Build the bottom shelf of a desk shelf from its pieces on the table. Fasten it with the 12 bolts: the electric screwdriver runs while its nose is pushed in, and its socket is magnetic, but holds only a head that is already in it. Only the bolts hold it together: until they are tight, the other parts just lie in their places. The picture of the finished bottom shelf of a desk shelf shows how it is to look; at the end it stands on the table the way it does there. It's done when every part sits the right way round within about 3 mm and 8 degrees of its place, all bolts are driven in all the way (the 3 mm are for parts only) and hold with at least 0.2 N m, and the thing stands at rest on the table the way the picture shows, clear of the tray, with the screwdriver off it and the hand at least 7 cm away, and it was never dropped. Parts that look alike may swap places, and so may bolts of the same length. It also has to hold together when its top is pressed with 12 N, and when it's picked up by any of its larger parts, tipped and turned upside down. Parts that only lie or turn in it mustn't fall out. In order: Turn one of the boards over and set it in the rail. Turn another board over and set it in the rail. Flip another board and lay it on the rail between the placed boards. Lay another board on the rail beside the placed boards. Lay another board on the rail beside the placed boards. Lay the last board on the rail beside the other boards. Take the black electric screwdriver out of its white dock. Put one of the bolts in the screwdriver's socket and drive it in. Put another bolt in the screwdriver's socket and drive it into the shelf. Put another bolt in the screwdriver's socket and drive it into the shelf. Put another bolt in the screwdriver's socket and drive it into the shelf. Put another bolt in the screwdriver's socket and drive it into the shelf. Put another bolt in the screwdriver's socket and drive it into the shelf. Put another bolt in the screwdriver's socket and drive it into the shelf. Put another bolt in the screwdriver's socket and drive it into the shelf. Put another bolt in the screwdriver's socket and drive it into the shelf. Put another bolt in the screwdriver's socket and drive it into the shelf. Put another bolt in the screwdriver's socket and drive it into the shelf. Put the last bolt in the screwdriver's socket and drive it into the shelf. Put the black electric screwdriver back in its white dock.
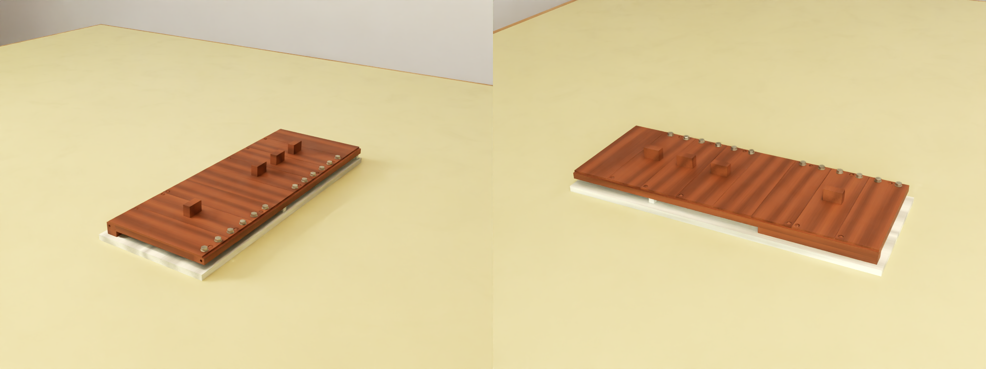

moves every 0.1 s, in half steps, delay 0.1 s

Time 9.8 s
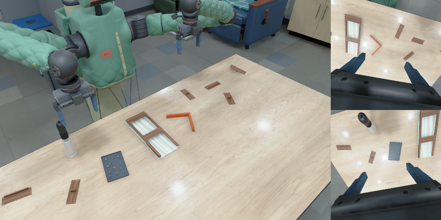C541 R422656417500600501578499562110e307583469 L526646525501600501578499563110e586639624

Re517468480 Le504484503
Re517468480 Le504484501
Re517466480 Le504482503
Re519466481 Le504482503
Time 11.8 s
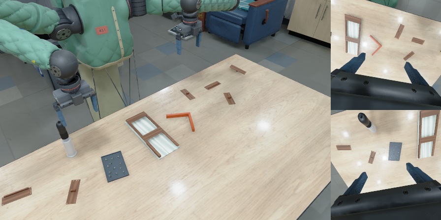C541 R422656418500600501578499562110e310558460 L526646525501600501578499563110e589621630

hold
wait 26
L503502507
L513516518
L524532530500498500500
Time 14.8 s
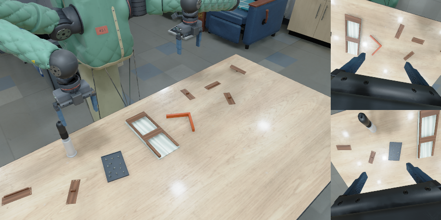C541 R422656418500600501578499562110e310558460 L526646525501600501578499563110e589621630

L534546542500494500500
L541560551500486500460
L546570558498470500460e499530583
R500496502e520496491 L547574560498456500460
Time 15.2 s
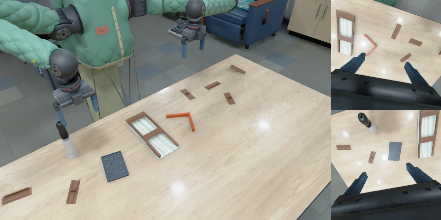C541 R422656418500600501578499563110e310558460 L533656533501600501574499567109e589627643

L551576562500450500460e491528586
L553578563500446500460
L551584562500446500470
L549576560500446500500
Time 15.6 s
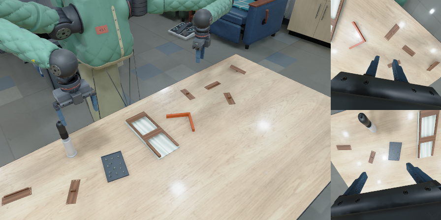C541 R422656418500600501578499562110e310557460 L544674545500600501546499589028e588632663

L549574562500446500500
L549576562500446500500
L547576560500446498500
L549580560500446498500
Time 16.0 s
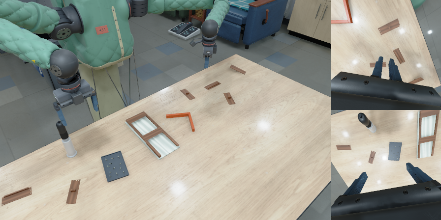C541 R423655418500600501578499562110e310557460 L554688557500600501513499599018e583636681

L549578560500446500500
L548576558500448500500e480500550
L546574556500448498500
L539568548500454498500
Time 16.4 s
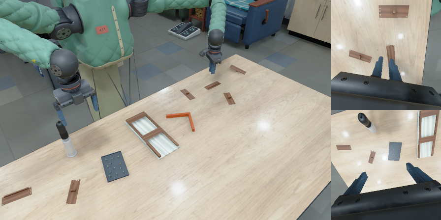C541 R423655418500600501578499562110e311557460 L566708570499600501467499595018e578637695

L532564541500466500500
L526556530498478500500
L517550523498486498500
L508542515500494498500
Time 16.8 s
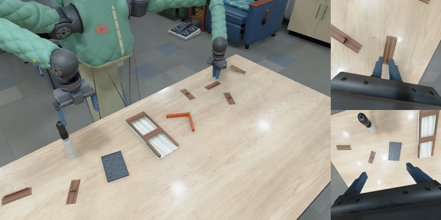C541 R423655418500600501578499562110e311557460 L573721578499600501445499583018e575637702

L501532506500498500500
L500520502
L498508500
hold
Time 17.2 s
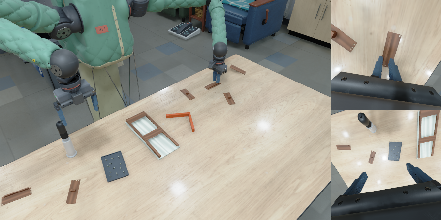C541 R423655418500600501578499562110e311557460 L575731581499600501441499580018e574639702

hold
hold
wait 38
L498498500
L498508502
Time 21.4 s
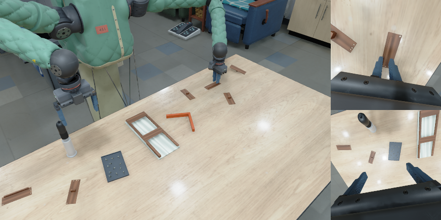C541 R423655418500600501578499562110e311557460 L575731581499600501441499581018e574639702

L498516502
L498516502
L498512502
L498508502
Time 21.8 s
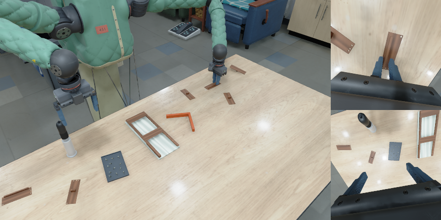C541 R423655418500600501578499562110e311557460 L575734581499600501441499580018e575640702

L498506500
L498502500
L498502500
L498500502500500498482
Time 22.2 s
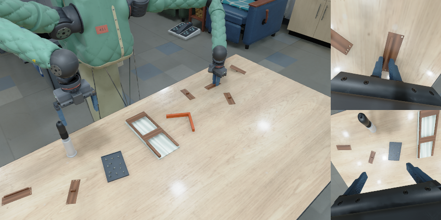C541 R423655418500600501578499562110e311557460 L575736581499600501441499580018e575641701

hold
hold
L498496500
hold
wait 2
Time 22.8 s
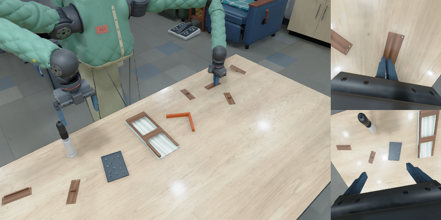C541 R423655418500600501578499562110e311557460 L575736581500600501441499580004e575641701

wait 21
R496496501
R494496499
R490496497498498498500
R488494496
R486494496499498496500e500502500
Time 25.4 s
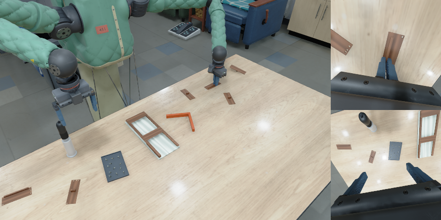C541 R422655417501600500578499563110e310557460 L575736581500600501441499581004e575641701

R487492494499498496500
R485492494499498496500e496502501
R481490493499498494500
R479490493499498494500e487504504
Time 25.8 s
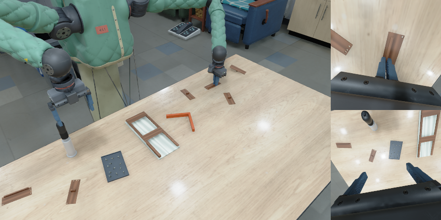C541 R419654416504600500577497564110e306558462 L575736581500600501441499580004e575641701

R477490490499496494500e489500506
R477490490497494493500
R475490490497496491500e479508505
R473488490497496491500e478506509
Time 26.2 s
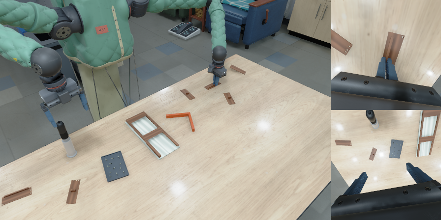C541 R415652414509600498574494567110e300559464 L575736581500600501441499580004e575641701

R473490490495494491500e478508509
R473492490496494489500e474512508
R471490490496494489500e472514510
R471490490496492489500e472516510
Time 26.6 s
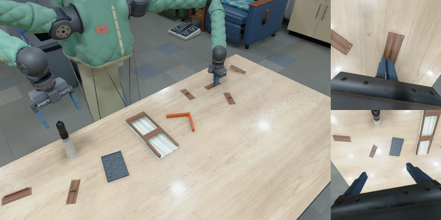C541 R410651412516599496571491569110e292562468 L575736581500600501441499581004e575641701

R473492492496492489500e472518510
R475492492496492487500e472518510
R475494494496492487500e470524510
R477494494494490487500e468526509 Le506498489
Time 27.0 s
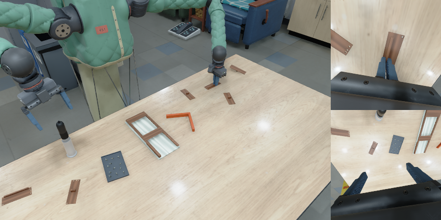C541 R405649409524597494566488574110e283566472 L575736581500600501441499580004e575641701

R479496495492490487500e468528509
R479496495492490485500e468530509
R480498497492488485500e470534510
R484498498492488485500e473536506
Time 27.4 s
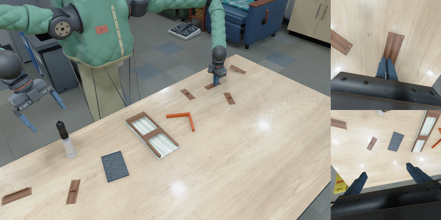C541 R400649408535593492559485579110e273574475 L575736581500600501441499580004e575640701

R490500498492488485500e473542504
R494500501490488484500e475544504
R496502501490486484500e477546505
R500500502489486482500e477550503
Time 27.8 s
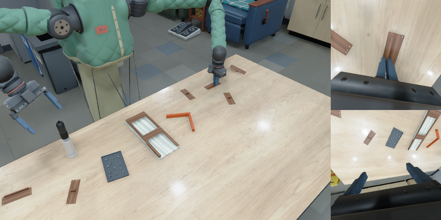C541 R398650407547588490549484585110e265583478 L575736581500600501441499580004e575640701

R506500501487486482500
R512500500483486481500
R521502497481488479500
R531500493475490476500
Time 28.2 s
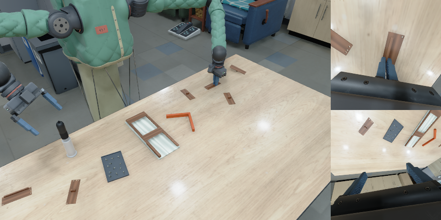C541 R400650407559580487538487592110e259595480 L575736581500600501441499580004e575640701

R543496486468492471500e494576487
R553486482461494466500e497588481
R564474481453496460500e503594478 Le503502492
R568460490452496458500
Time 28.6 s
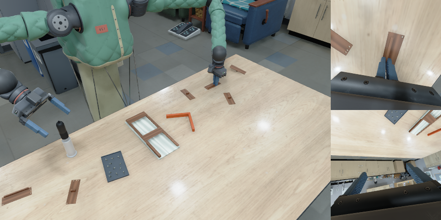C541 R411649402577557473530505595110e257608479 L575736581500600501441499581004e575640700

R568454502454492457500
R567438512452488456500
R564438520451486460500e527598470
R561440526453486462500e535596467
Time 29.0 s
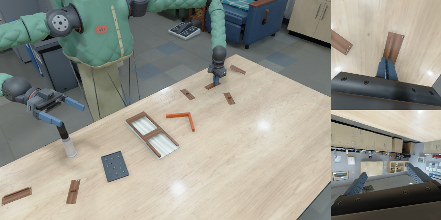C541 R425639403592520465529529591110e259623474 L575736581500600501441499580004e575640701

R559444527453484466500 Le503508494
R558454531456484473500
R563444538451484474500
R566446543455484477500e563574457
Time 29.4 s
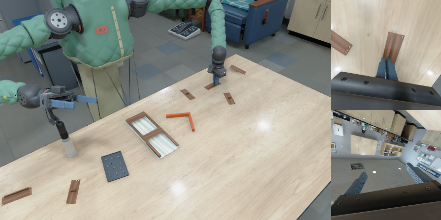C541 R438629407596490474527552581110e266638468 L575736581500600501441499580004e575641701

R562462544459486479500
R561466548458486481500
R561464552460484484500
R562464560460482484500
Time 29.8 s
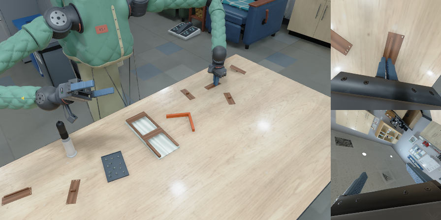C541 R450621415595472489528569567110e279652460 L575736581500600501441499580004e575640701

R563466566460482484500
R562472570460482486500
R563474576459482488500
R561476578459482488500
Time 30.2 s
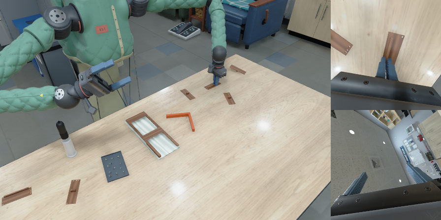C541 R464615428592462511529583547110e293657452 L575736581500600501441499580004e575640701

R559480580459482488500
R556486581459480490500
R554492583461480492500
R551496579463482492500
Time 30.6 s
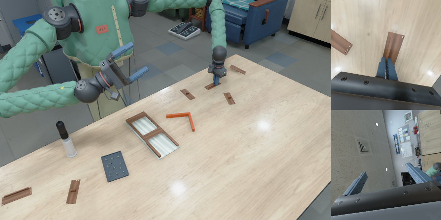C541 R480611447584462538532592521110e309658444 L575736581500600501441499580004e575640701

R551502579461482492500
R549508574460484494500
R548516570462486496500
R547522566464486497500
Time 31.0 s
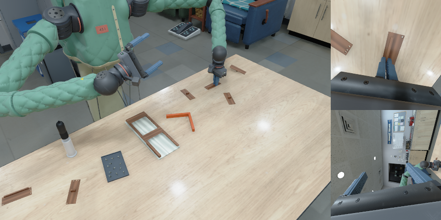C541 R492612463577472558535594498110e325655438 L575736581500600501441499580004e575640701

R545528562464486497500
R546532558462488496500e571474483
R544538553464490497500
R543542549466490497500e567472486
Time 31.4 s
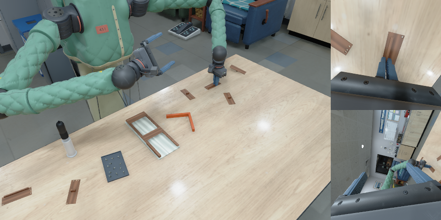C541 R503619476570488571539589477110e339651434 L575736581500600501441499580004e575640701

R540544545466490497500
R537542538468492497500
R533542533470492497500e557474495
R532544531470492497500
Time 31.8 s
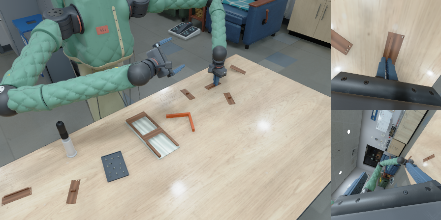C541 R512630485564504576543580459110e351645432 L575736581500600501441499581004e575640701

R528540527472492496500e551476496
R523540522476494498500
R519534519478494499500
R518530517478494497500
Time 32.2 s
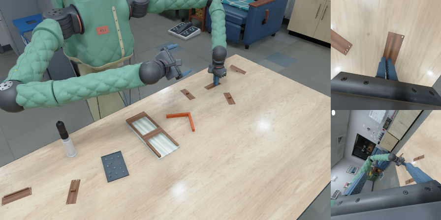C541 R518638490561517578547571448110e360640431 L575737581500600501441499581004e575641701

R514526514482494497500e536484502
R510522512486494500500 Le506502489
R507518509486496500500e528488500
R507520507488498500500
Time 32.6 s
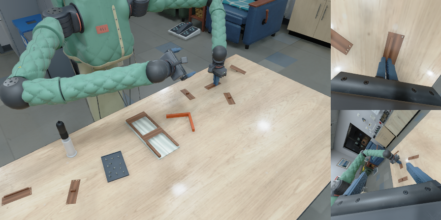C541 R522644493557526578551563441110e366636431 L575736581500600501441500580004e575639701

R505502505492498499500
R501508504496498499500
hold
R496498499
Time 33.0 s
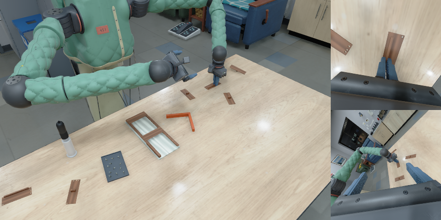C541 R524648495556531577552559438110e368634431 L575737581500600501441499580004e575640701

hold
hold
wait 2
R501496504500500500460 L498490502
R510496514502500500460 L498474502
